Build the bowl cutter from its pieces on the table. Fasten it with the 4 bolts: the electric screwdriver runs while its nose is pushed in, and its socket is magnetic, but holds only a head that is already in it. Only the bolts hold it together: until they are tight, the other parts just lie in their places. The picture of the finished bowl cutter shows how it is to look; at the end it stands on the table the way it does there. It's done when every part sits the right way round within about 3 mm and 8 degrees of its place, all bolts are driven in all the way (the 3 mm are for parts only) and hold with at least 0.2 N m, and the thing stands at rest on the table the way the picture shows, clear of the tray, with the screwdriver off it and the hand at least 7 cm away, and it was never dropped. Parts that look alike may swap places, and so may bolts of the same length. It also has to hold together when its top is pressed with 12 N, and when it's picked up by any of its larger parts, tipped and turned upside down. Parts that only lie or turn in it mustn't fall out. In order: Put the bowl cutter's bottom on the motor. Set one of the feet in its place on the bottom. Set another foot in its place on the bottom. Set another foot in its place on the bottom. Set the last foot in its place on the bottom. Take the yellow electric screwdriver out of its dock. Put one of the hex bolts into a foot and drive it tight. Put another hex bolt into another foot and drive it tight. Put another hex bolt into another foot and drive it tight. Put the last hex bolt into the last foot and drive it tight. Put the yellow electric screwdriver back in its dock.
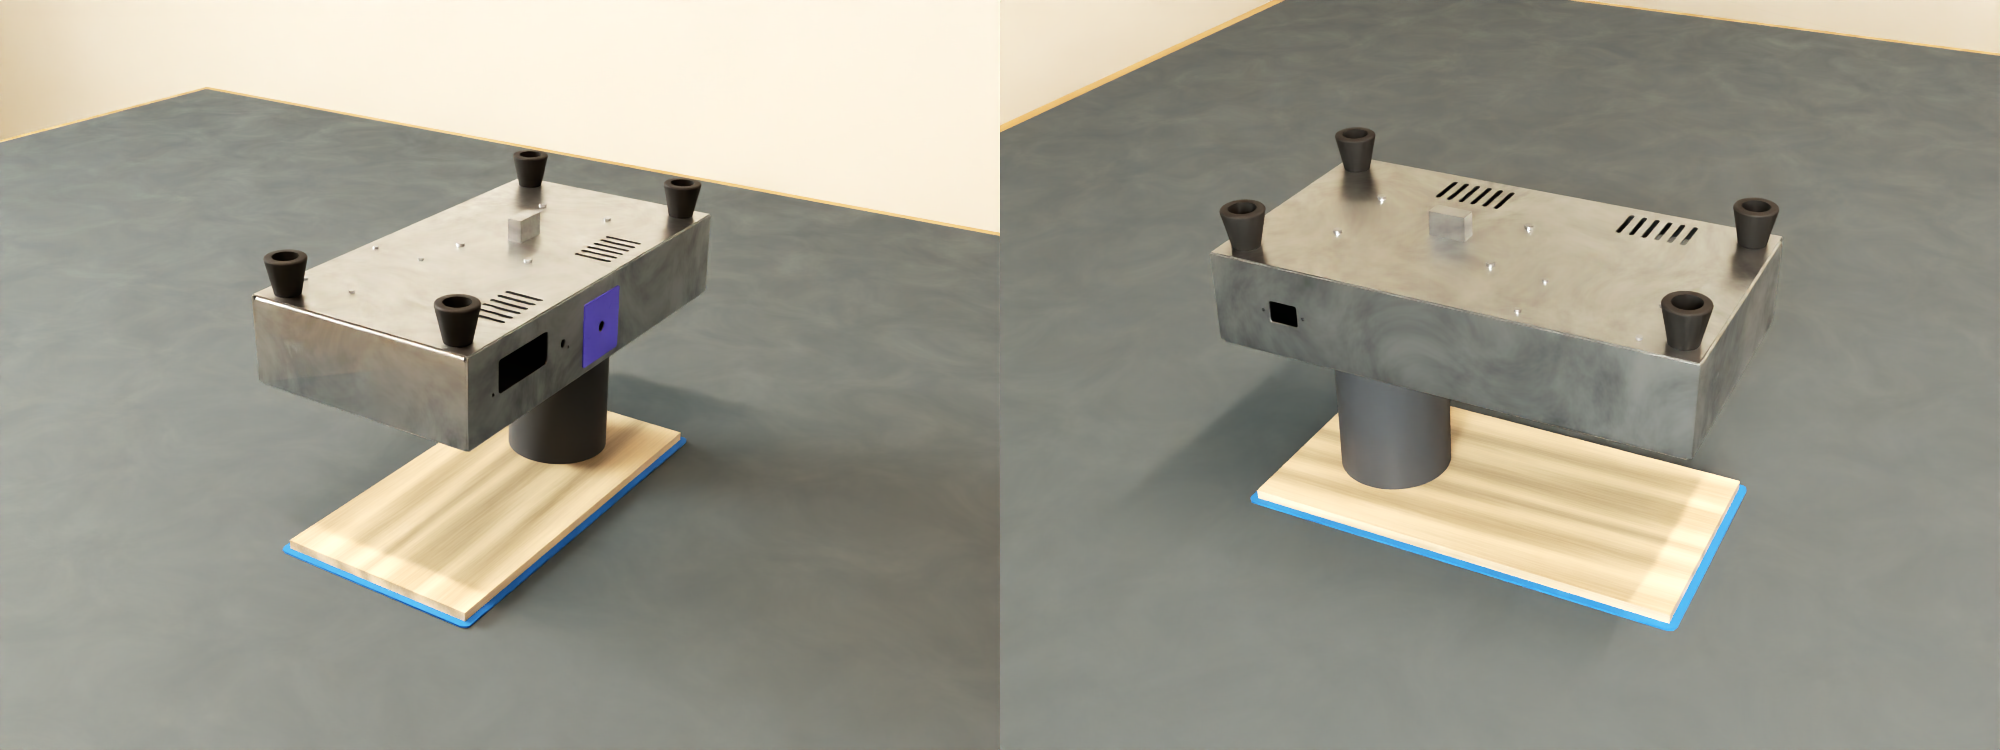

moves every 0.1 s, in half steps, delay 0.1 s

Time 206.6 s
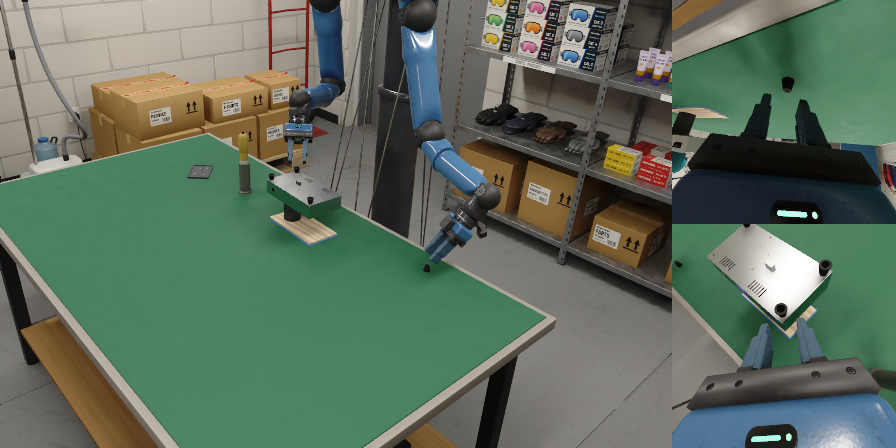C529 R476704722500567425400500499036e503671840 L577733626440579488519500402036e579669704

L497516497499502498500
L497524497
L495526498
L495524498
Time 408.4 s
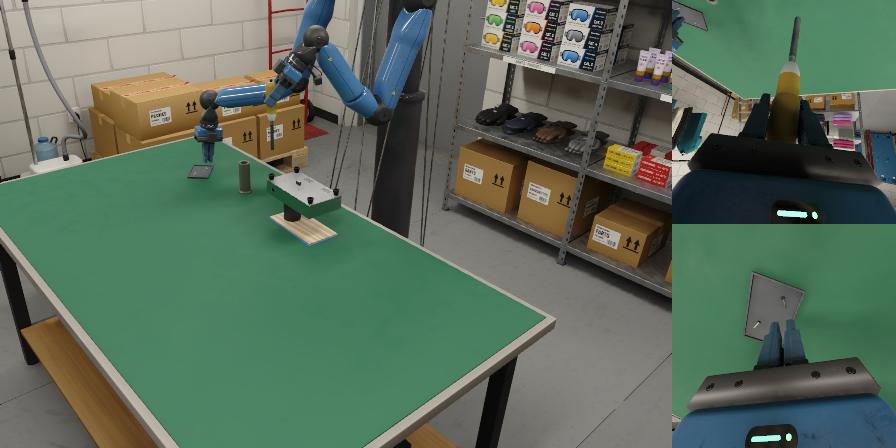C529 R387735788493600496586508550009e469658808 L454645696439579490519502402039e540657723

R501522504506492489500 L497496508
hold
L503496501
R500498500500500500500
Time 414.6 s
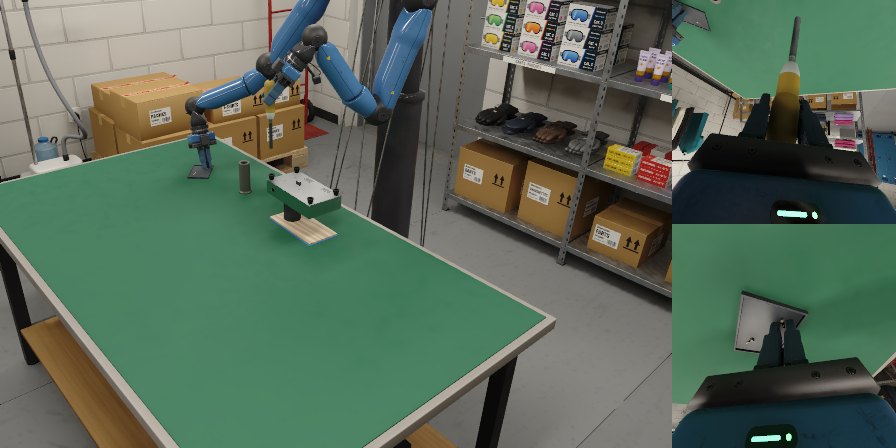C529 R386742790518594472584500555009e445647811 L453644697439579490519502402039e539657723

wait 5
R500500500500500500503
R500500500500500500503
R500500500500500500503
R501500502500500500497
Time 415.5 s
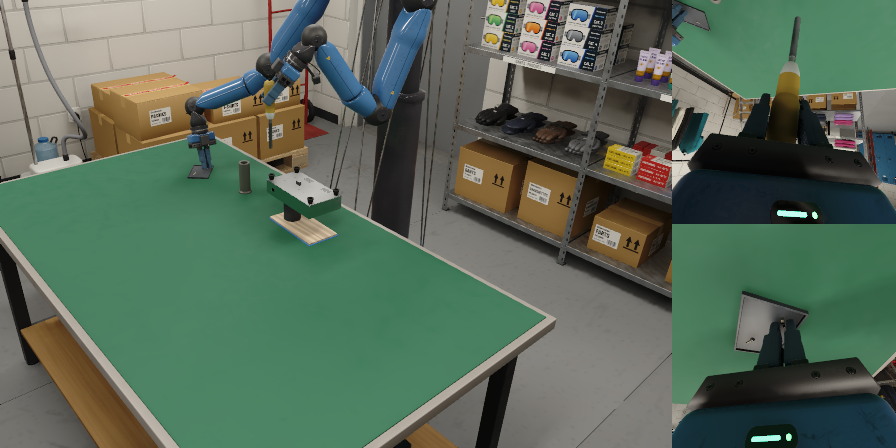C529 R386742790518594472584500555010e445647811 L453644697439579490518502402039e539657723

hold
hold
hold
hold
hold
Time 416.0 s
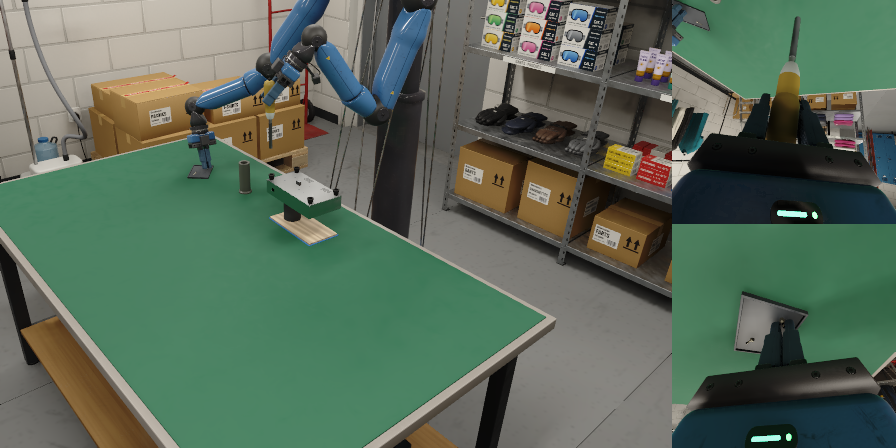C529 R386742790518594472584500555004e445647811 L453644697439579490519502402039e539657723

R500500500509500505500
R500498500517502510500
R499498498514508509500
R496500501509516505500
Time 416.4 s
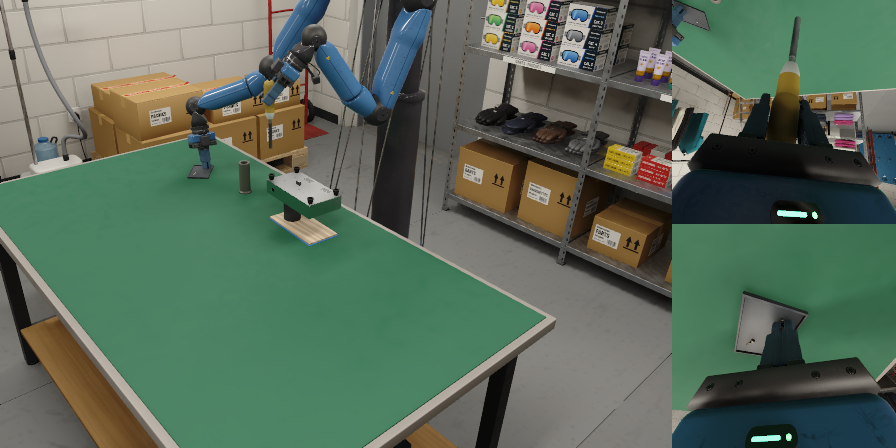C529 R386742791514596478584500554004e449650810 L453644697439579490519502402039e539657723

R494500502509520505500
R494502502509518505500
R497502503510516504500
R497500503513514506500
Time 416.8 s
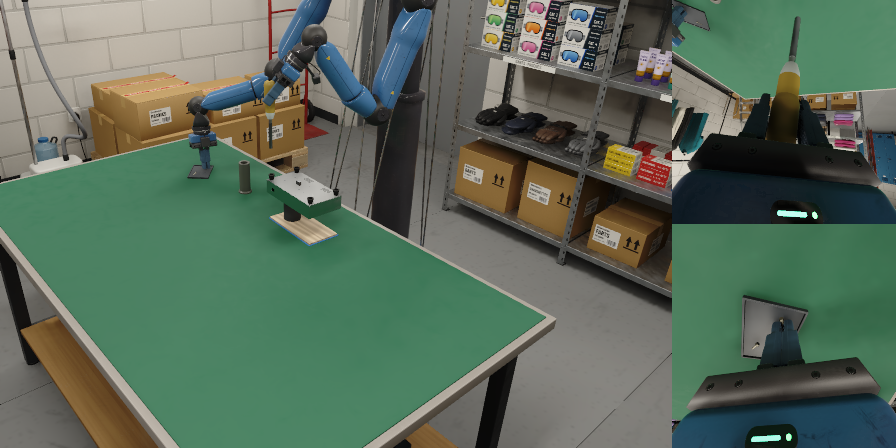C529 R385742791508598483590500544004e453652809 L453644697439579490519502402039e539657723

R499500503521508509500
R503502501525504509500
R502502499516502507500
R500500500
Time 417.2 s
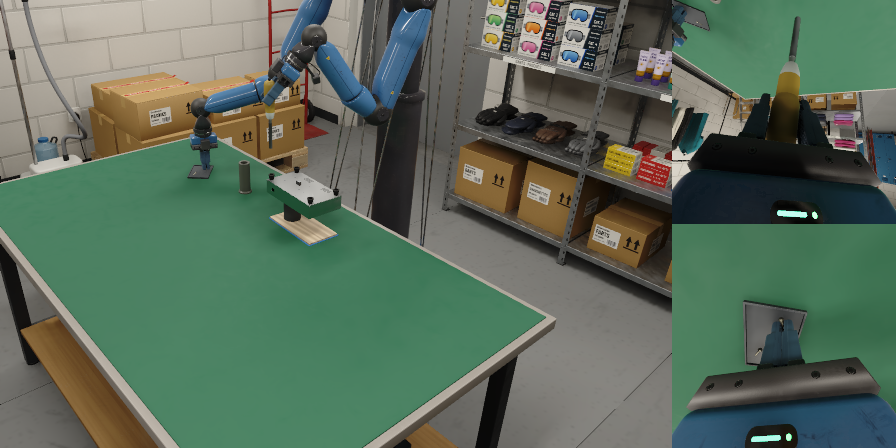C529 R384743791501600498593500536004e457654807 L453644697439579490519502402039e539657723

hold
hold
hold
hold
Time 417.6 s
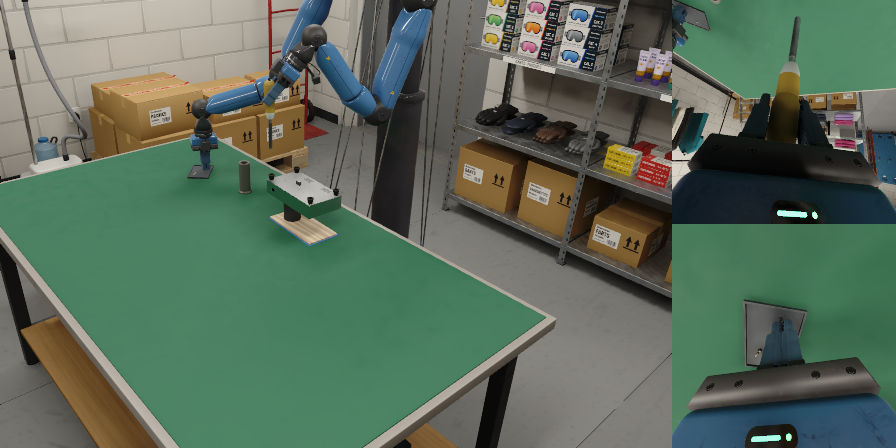C529 R384743791500600500593500536004e457654806 L453644697439579490518502402039e539657723

R502502499
R500504500
R500504500
R500506500
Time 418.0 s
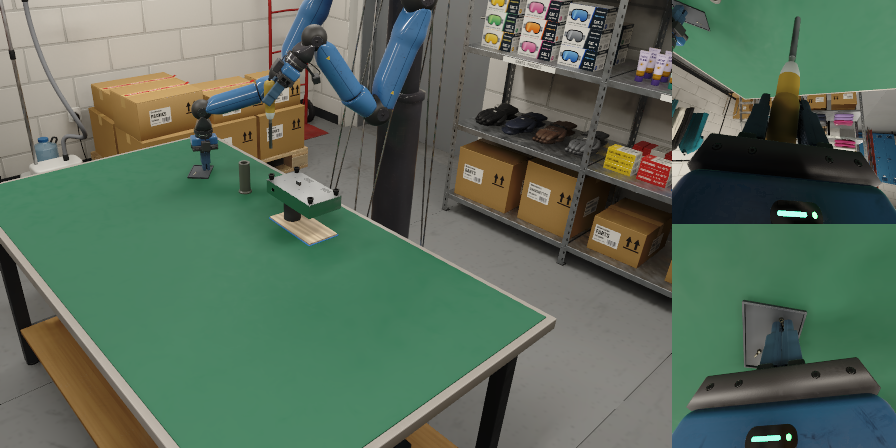C529 R385743791500600500593500536004e457654806 L453644697439579490519502402039e539657723

R500508500
R500500500
hold
hold
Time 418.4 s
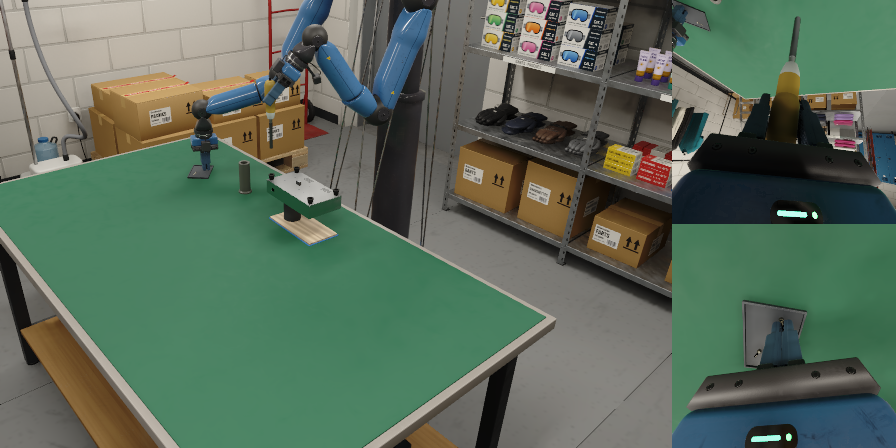C529 R385743791500600500593500536004e457654806 L453644697439579490519502402039e539657723

hold
hold
hold
R500500500500500500495
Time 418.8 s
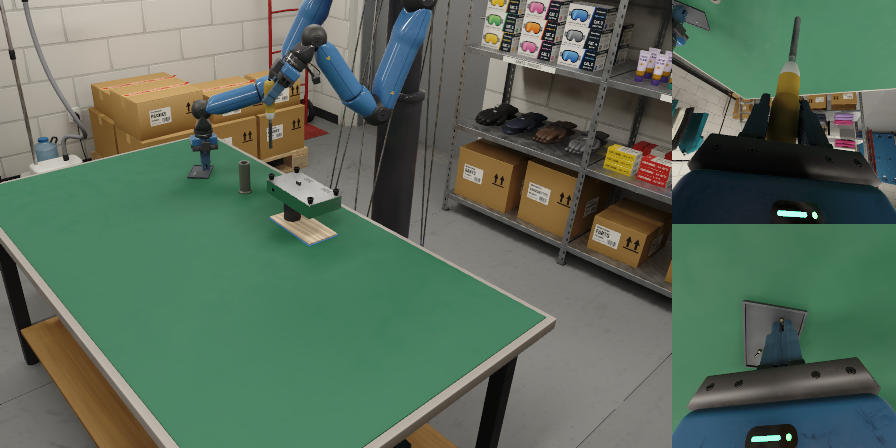C529 R384743791500600500593500536004e457654806 L453644697439579490519502402039e539657723

hold
hold
hold
hold
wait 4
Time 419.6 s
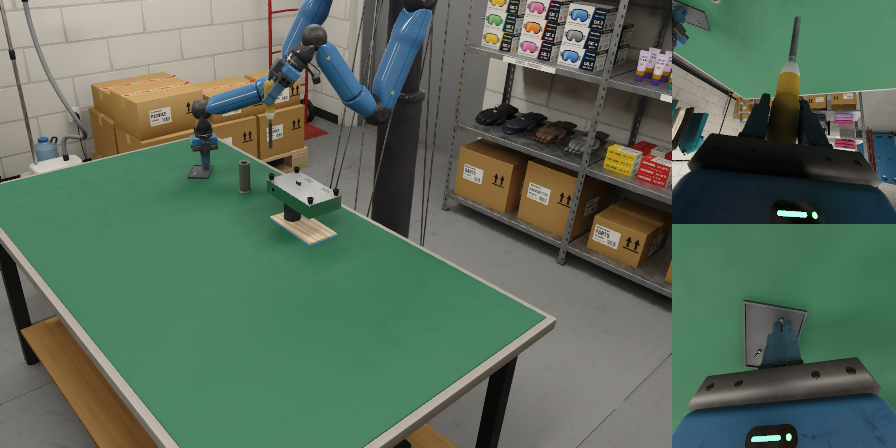C529 R384743791500600500593500536002e457654806 L453644697439579490518502402039e539657723

hold
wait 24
R499488498496506506500
R498468494490516517500
R507448480479530523500
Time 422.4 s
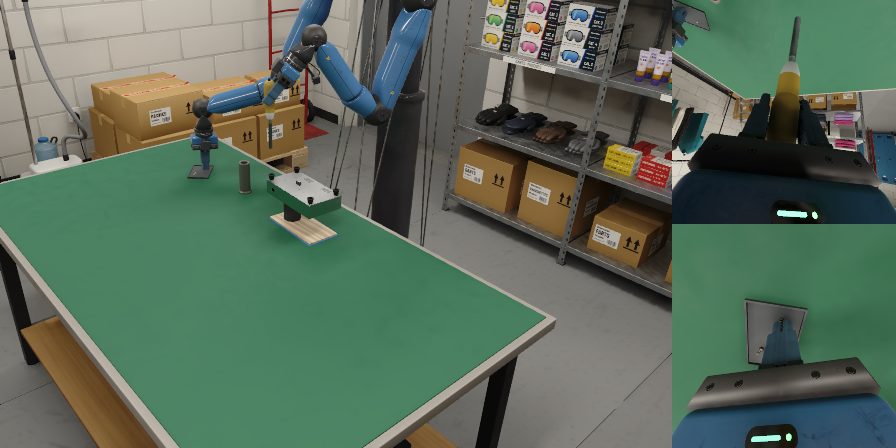C529 R384742791498600498594502534002e459654807 L453644697439579490519502402039e539657723

R521432461468542523500
R535436443462550513500
R546454428458552497500
R551466424456552487500
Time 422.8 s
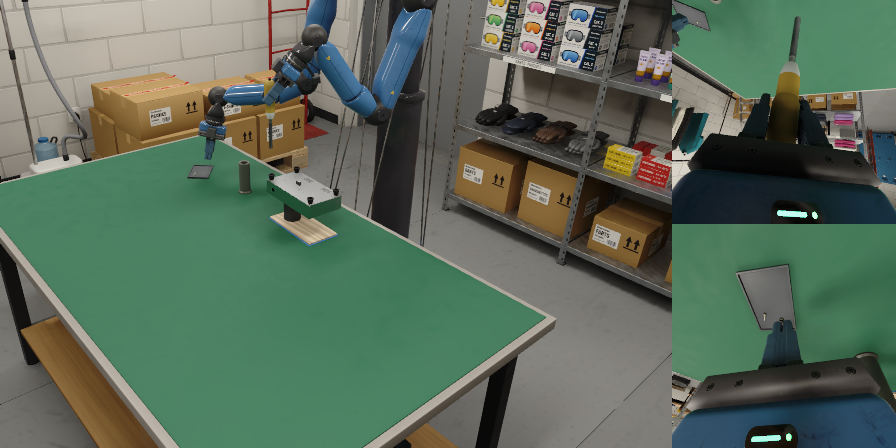C529 R390728781480595478598520496002e477660810 L453644697439579490519502402039e539657723

R549472429455550479500
R547472434455548473500
R548470436458548470500
R546470438460546464500
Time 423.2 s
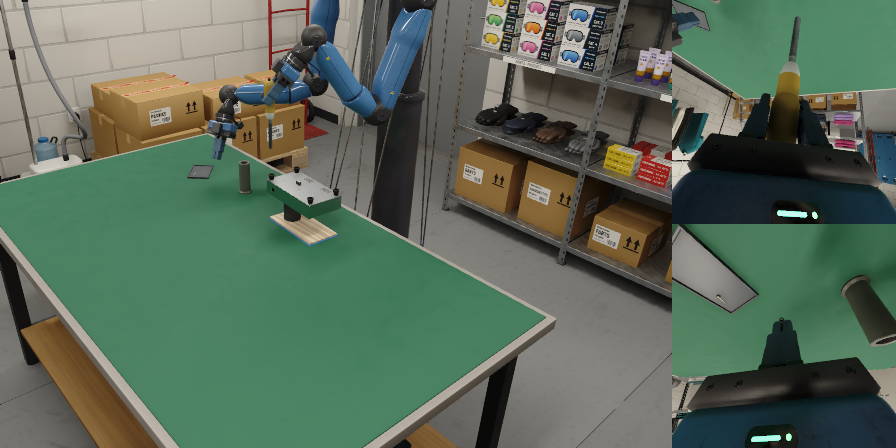C529 R401722766483588455590495456002e488661812 L453644697439579490519502402039e539657723

R543472442463542461500
R542474444463540457500
R540476445464540454500
R541474447467536451500
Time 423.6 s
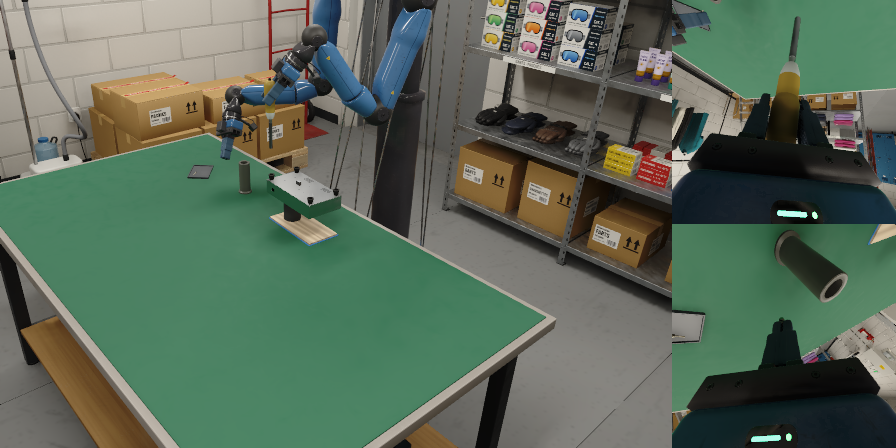C529 R411716753491577436563455437002e492662813 L453644697439579490519502402039e539657723

R542472449470534447500
R542470449471532445500
R544470448473528444500
R544472448476524441500
